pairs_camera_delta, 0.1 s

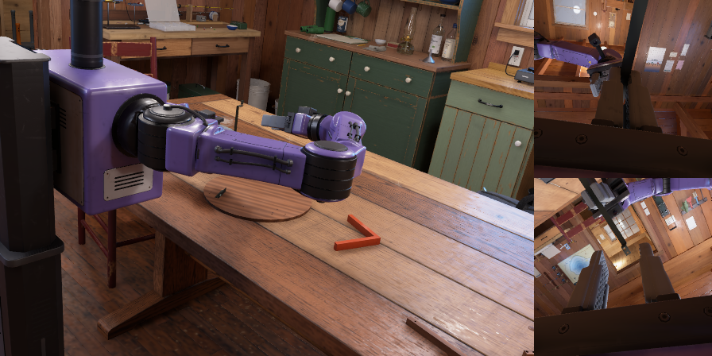R 12 -139 1335, -80 -16 57, -56 -11 -82, 36. L -93 -110 1451, 81 34 -49, 58 -29 76, 8. Base. Camera 639, 12 -92 -38

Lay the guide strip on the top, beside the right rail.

R: position x=+34 y=+33 z=-39 rotation rx=-19.2 ry=+0.2 rz=+4.2 | L: position x=+11 y=+9 z=+4 rotation rx=+12.3 ry=+1.5 rz=+4.1 grip=-8
